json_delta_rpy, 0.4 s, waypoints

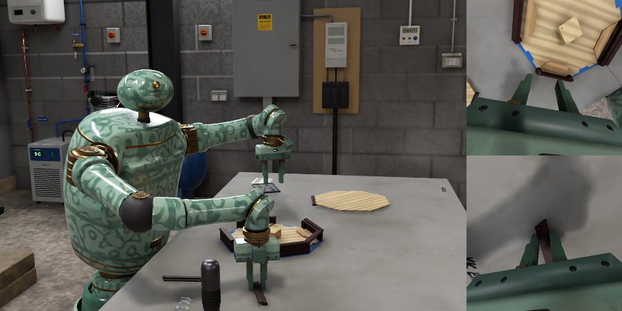R 598 -168 774, -1 0 -100, 82 58 -1, 21. L 441 298 932, 0 0 -100, -71 -71 0, 44. Base. Camera 1180 -1370 1373, -46 87 -19, 88 47 -2

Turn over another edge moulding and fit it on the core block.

{"right": {"position": {"x": -0.7, "y": 0.5, "z": 69.1}, "rotation": {"roll": 0.6, "pitch": -0.1, "yaw": -0.2}, "grip": 0.17}, "left": {"position": {"x": 0.0, "y": 0.1, "z": 0.1}}}
